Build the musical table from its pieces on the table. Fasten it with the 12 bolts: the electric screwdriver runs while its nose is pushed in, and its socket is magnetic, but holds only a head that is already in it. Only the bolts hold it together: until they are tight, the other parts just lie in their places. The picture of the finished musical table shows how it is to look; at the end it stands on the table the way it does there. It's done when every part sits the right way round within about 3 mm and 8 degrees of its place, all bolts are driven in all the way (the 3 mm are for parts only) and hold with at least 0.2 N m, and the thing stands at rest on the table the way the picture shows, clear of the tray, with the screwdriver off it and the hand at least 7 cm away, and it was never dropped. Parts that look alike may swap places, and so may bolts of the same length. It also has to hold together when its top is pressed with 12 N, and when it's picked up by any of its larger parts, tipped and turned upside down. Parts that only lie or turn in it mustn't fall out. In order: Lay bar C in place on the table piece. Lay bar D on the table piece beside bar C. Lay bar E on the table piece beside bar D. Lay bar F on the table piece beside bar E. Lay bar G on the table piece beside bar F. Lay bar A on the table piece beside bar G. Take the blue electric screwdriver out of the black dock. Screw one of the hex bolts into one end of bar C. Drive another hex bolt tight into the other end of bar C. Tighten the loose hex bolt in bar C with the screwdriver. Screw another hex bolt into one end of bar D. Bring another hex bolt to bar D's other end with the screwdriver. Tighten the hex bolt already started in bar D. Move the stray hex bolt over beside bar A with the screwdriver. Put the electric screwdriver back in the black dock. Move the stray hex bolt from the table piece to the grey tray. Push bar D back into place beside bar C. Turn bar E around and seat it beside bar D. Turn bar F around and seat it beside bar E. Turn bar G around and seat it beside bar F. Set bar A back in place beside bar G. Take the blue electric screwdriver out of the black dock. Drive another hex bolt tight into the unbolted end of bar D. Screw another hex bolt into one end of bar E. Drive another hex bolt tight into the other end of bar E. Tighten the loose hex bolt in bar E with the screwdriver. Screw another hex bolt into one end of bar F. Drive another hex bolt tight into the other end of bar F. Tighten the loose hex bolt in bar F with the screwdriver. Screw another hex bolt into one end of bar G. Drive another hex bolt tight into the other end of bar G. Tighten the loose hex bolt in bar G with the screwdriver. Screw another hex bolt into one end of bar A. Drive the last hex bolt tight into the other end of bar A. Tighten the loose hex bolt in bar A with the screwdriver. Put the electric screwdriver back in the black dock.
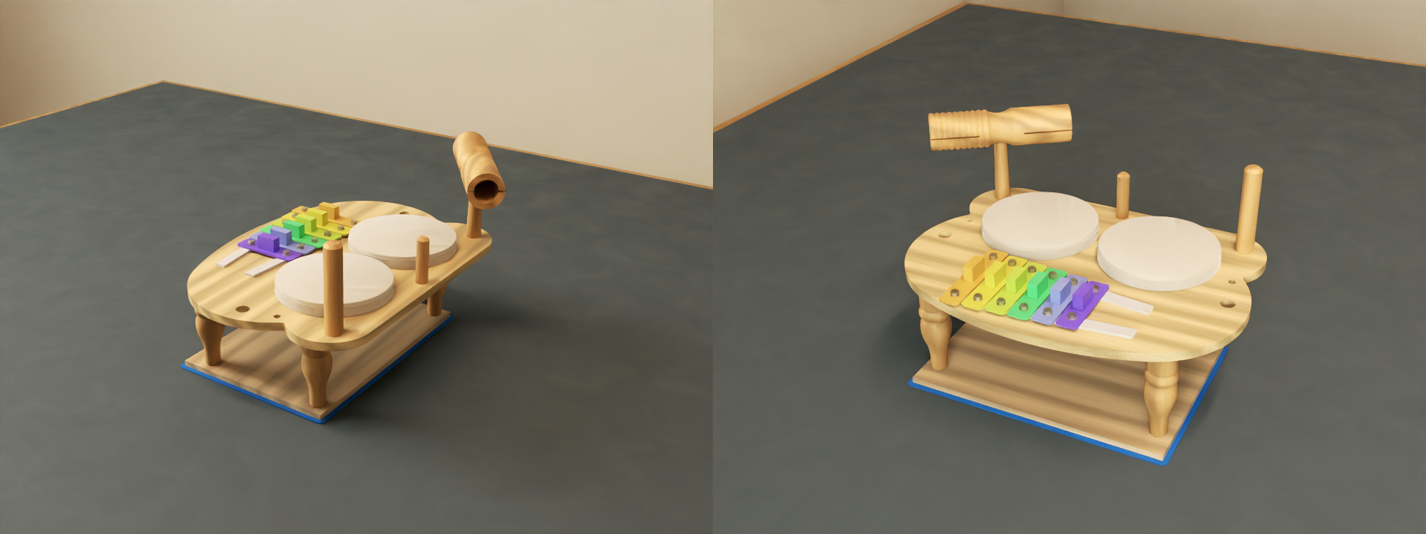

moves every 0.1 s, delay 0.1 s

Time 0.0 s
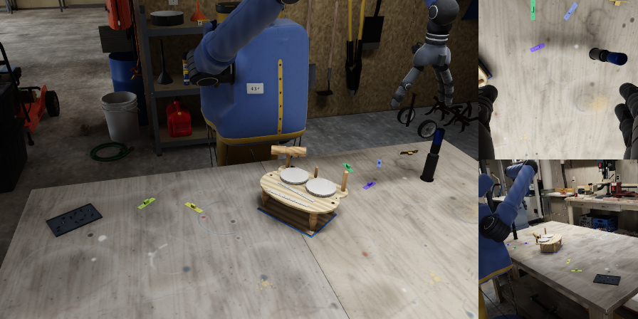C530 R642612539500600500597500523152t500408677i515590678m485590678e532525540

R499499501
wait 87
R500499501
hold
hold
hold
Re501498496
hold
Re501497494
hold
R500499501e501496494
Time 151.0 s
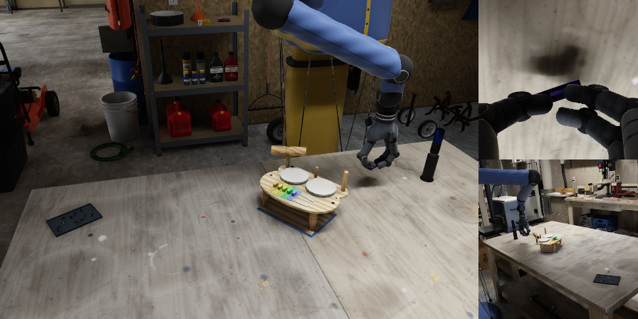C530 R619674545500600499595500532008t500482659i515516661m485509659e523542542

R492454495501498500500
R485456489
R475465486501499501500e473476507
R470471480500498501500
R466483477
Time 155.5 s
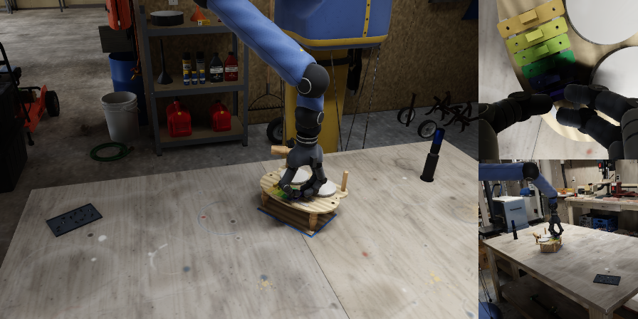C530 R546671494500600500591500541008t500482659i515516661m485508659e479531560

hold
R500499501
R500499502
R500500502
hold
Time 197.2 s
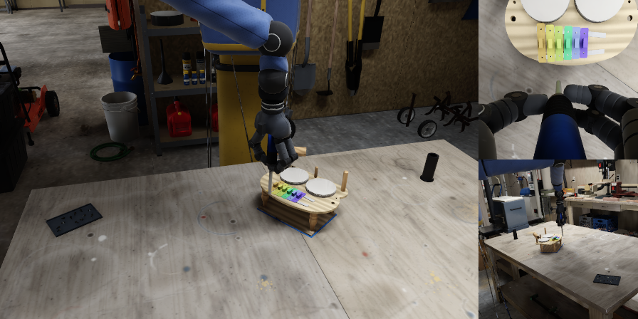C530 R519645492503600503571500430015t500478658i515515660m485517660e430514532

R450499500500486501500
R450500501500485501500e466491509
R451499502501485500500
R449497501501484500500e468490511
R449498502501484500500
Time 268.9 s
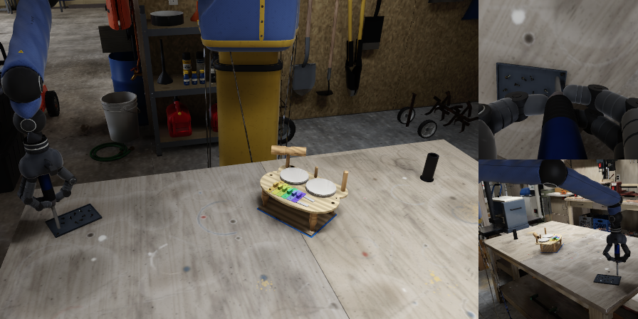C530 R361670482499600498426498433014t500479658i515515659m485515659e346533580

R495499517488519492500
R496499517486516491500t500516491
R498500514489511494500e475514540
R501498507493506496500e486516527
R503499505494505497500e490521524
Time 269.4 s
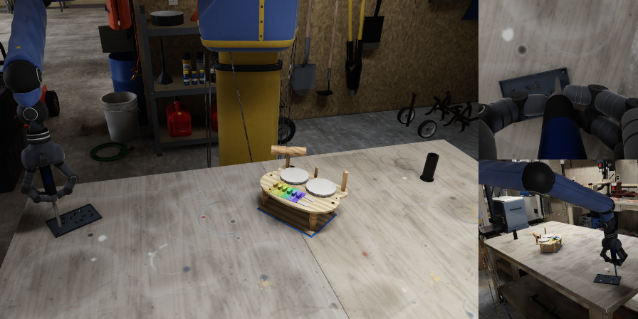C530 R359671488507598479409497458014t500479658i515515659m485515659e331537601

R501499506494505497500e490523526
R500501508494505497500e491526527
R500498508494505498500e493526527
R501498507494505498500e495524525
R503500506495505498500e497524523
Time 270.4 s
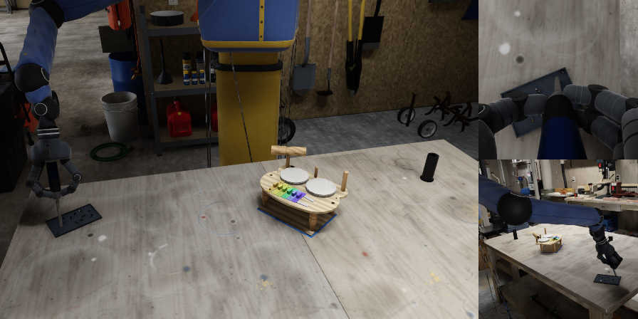C530 R359672494508591459403498477014t500479658i515515659m485515659e324560629

R503499506494505499500e501519521
R503501507494506499500e501520523
R503502508493506499500e501519523
R504502508493506500500e501518524
R505501507493506500500e502515522
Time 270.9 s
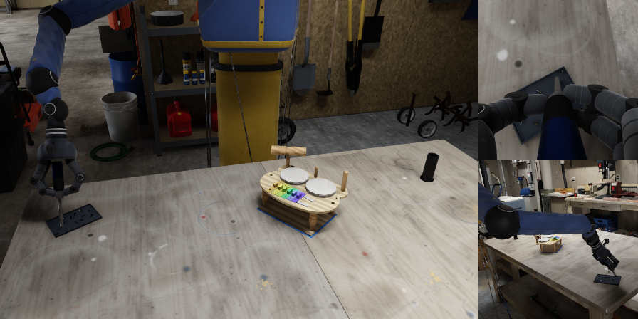C530 R360674497505585448401498488014t500479658i515515659m485515659e324570641

R504501507492507499500e501512521
R505503509490509499500
R508506511487511500500e501512526
R510506511485513501500
R512508512484514501500
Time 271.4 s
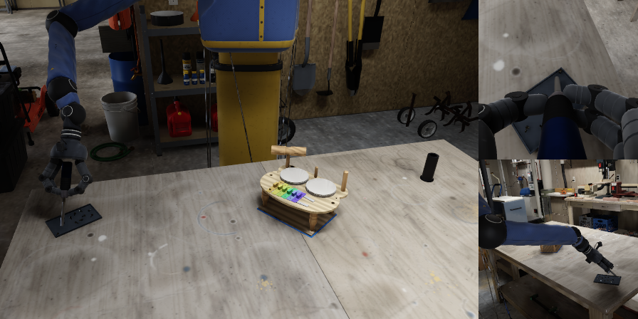C530 R362676500495575434400498505014t500479658i515515659m485515659e324576654

R514509511483515502500i500486492e516536524
R514511510483515503500e527553525
R514512509484514504500e537563524
R513511508485513505500e544565519
R514512506486514506500
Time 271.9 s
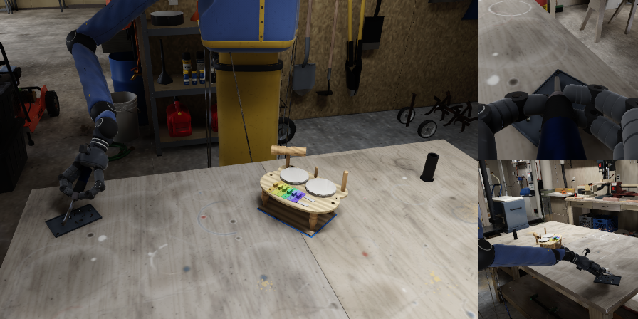C530 R368681505474553420405500531013t500479658i515515659m485515659e334597667

R513513505487513506500
R511510502489510505500
R508506500492507504500
R506502500496504503500
hold
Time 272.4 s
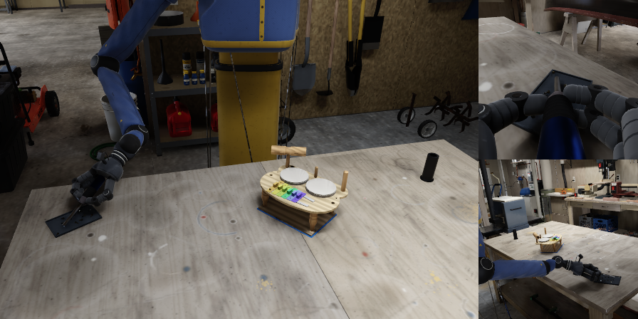C530 R372687506456536418412500547013t500479658i515515659m485515659e354621669

hold
hold
R502498500500501500500
hold
hold
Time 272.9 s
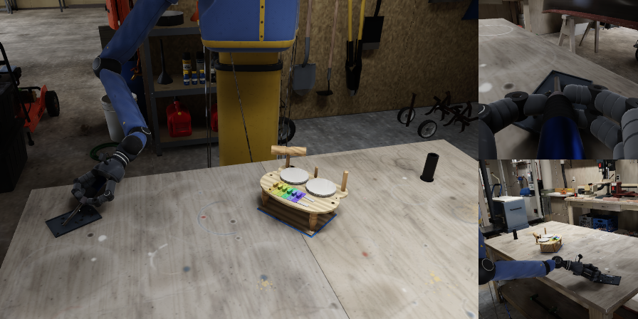C530 R372687506455535418412499548013t500479658i515515659m485515659e356623668

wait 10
R501498500
R500498498
R500498496
R500497495
R500497495
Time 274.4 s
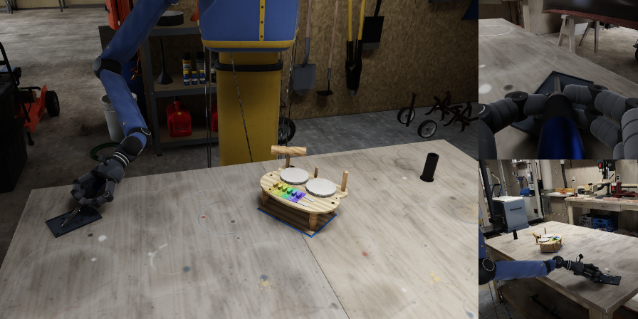C530 R372687505454535418413499548013t500479658i515515659m485515659e357623667

R499498496e497497495
R499499496
R499499496
R500500497
R500499498
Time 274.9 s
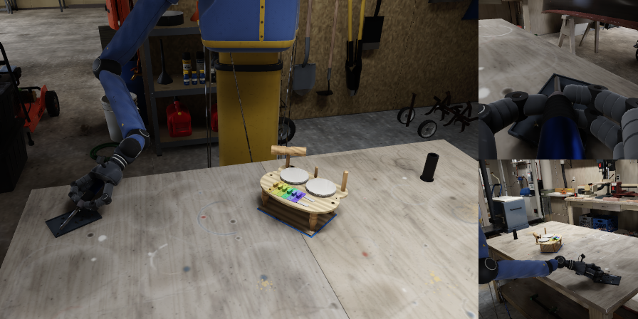C530 R371687502454535418413499549013t500479658i515515659m485515659e357623665

hold
R501499501
R500499501
R500499501
R500499501
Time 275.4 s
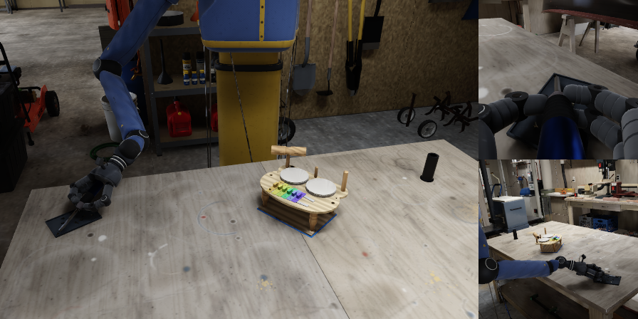C530 R371688501454535418413499548013t500479658i515515659m485515659e358624664

R501499501
R501499500
R501500500
R501500501
R501500501
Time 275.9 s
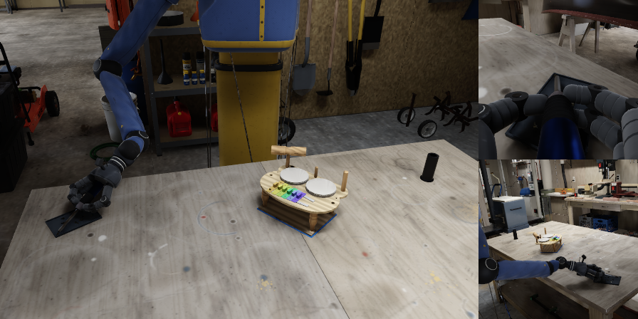C530 R371689501454535418413499548013t500479658i515515659m485515659e358624664

R502500501
R501497501
hold
hold
hold
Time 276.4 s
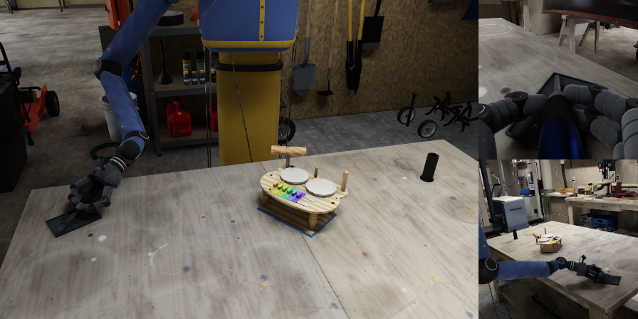C530 R371689501454535418413499548013t500479658i515515659m485515659e358624664

hold
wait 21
R501498500
R501499499
R501499499m500487493
R500500498
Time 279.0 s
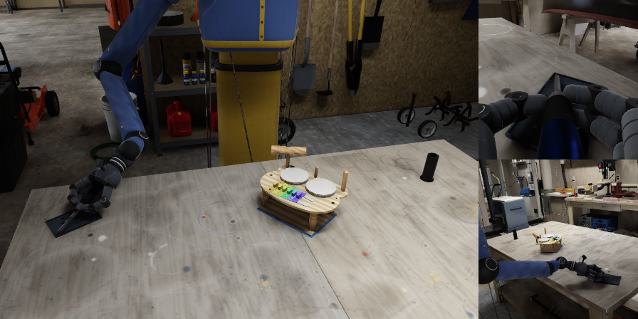C530 R371689500454535418413499548013t500479658i515515659m485515659e358624664

R499501498
R499501498i500487493
R499500497
hold
R501499498t500516492
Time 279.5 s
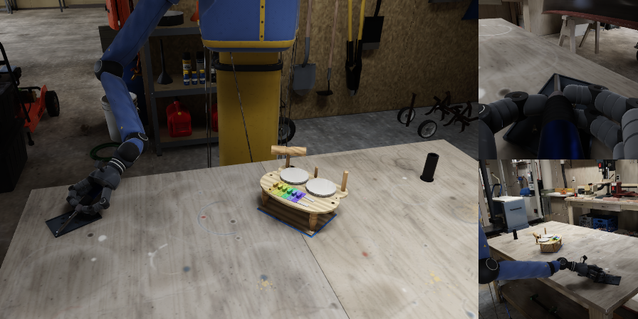C530 R370690499454534418412499548013t500479658i515515658m485515659e359625663

R501499498
R501499497
R502499497
R502499497
R502499497
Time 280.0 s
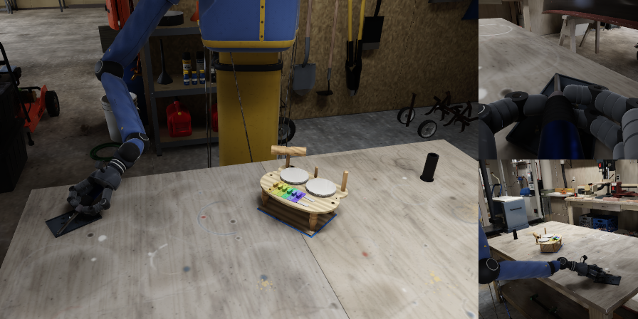C530 R371690499454535418412499548013t500479658i515515658m485515659e360625663

R502499497
R500499497
hold
R499499497
R498500497
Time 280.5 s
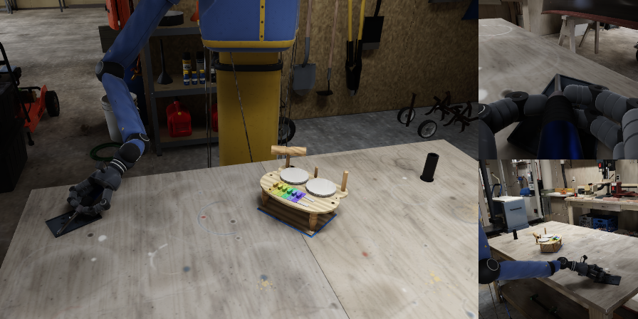C530 R371690498454534418413499549013t500479658i515515658m485515659e360626662

hold
R499500497
hold
Ri500486494m500487492
hold
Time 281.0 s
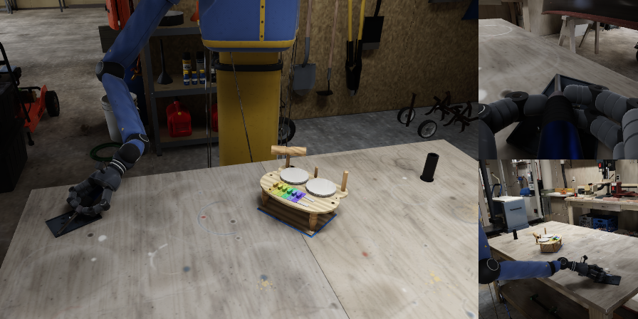C530 R371690498454534418413499549013t500479658i515515658m485515659e360626662

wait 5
R500499498
R500499499
R501499500
R501497504
R501493511e489491508
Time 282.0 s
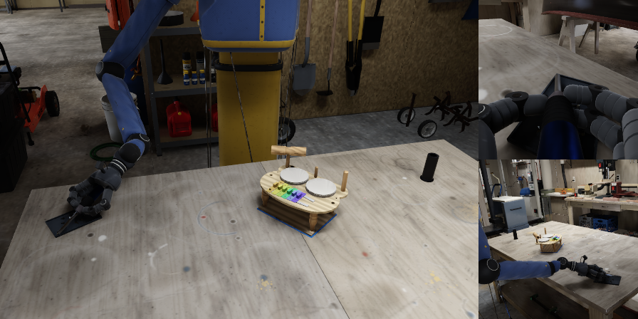C530 R371690498454534418413499549013t500479658i515515658m485515659e361626662

R500491516
R501491515
R502493510
hold
R501498502
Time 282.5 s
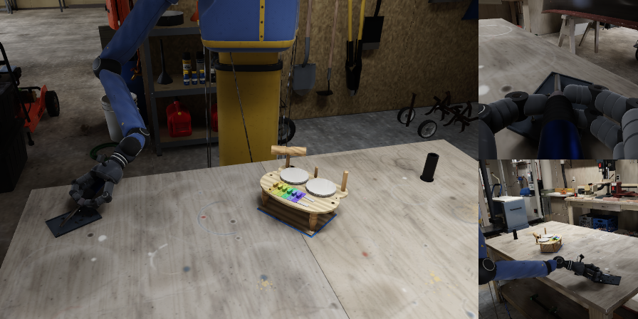C530 R371687504455535418412499548013t500479658i515515659m485515659e357623667

hold
R501498501
Rm500486492
Ri500487494
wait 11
R501498500
R501499498
R501499496
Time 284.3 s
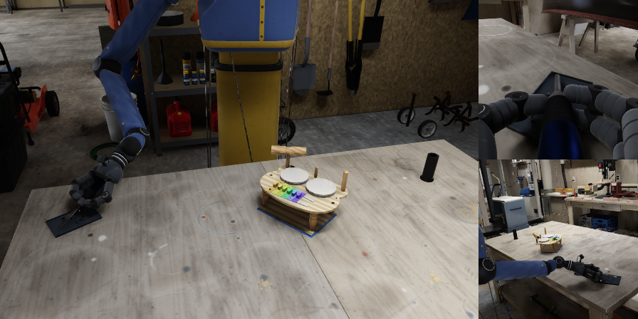C530 R371687504454535418413499548013t500479658i515515659m485515659e357623667

R502499496
R502500496
R502500497
R502500497
R502499498
